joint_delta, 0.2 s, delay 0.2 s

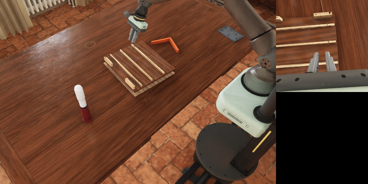R joints 8 57 42 69 -17 53 -59, 680 240 140, 6 37 -93, 99 -10 2, 17. Torso joints 485. Base. Camera -113 934 963, 47 -43 -77, -68 -73 0

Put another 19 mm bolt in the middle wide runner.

R554422462632445497511501 T504 B500500500
